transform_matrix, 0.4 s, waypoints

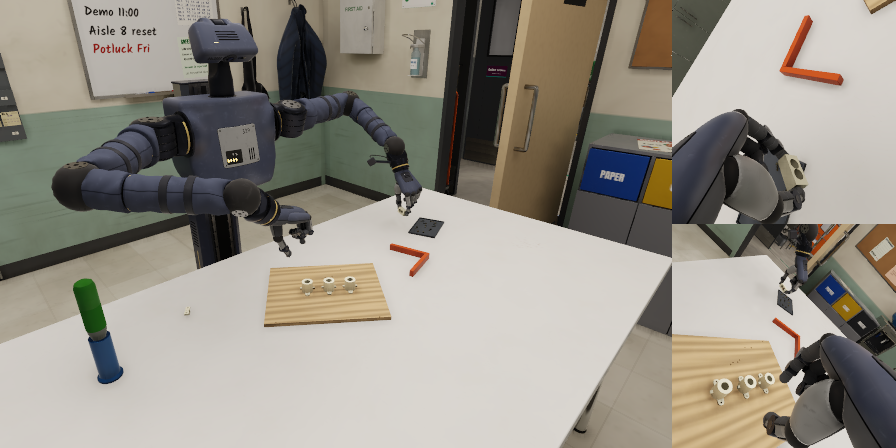R 493 -95 186, 1 24 -97, -16 96 24, 22, tips 15 21 124, 15 72 125, 7 44 74, -10 40 66, -21 39 60. L 382 473 85, -9 12 -99, -94 31 13, 19, tips 16 -22 124, 15 -68 125, 7 -45 63, -10 -43 56, -22 -42 51. Camera 1186 -616 624, -66 63 -41, 69 73 0
right matrix: -0.988 -0.156 0.007 0.493 -0.150 0.959 0.240 -0.095 -0.045 0.236 -0.971 0.186; gripper: 0.022; thumb: 0.015 0.021 0.124; index: 0.015 0.072 0.125; middle: 0.007 0.044 0.074; ring: -0.010 0.040 0.066; little: -0.021 0.039 0.060
left matrix: -0.324 -0.941 -0.095 0.382 -0.942 0.312 0.122 0.473 -0.086 0.129 -0.988 0.085; gripper: 0.019; thumb: 0.016 -0.022 0.124; index: 0.015 -0.068 0.125; middle: 0.007 -0.045 0.063; ring: -0.010 -0.043 0.056; little: -0.022 -0.042 0.051

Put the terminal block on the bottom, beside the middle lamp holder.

right matrix: -0.971 -0.238 -0.004 0.504 -0.222 0.902 0.371 0.004 -0.085 0.361 -0.929 0.206; gripper: 0.008; thumb: 0.016 0.032 0.123; index: 0.017 0.063 0.124; middle: 0.007 0.044 0.071; ring: -0.010 0.040 0.063; little: -0.021 0.039 0.057
left matrix: -0.182 -0.981 -0.067 0.440 -0.983 0.182 -0.002 0.389 0.015 0.066 -0.998 0.095; gripper: 0.004; thumb: 0.017 -0.035 0.121; index: 0.017 -0.057 0.122; middle: 0.007 -0.043 0.064; little: -0.021 -0.040 0.052
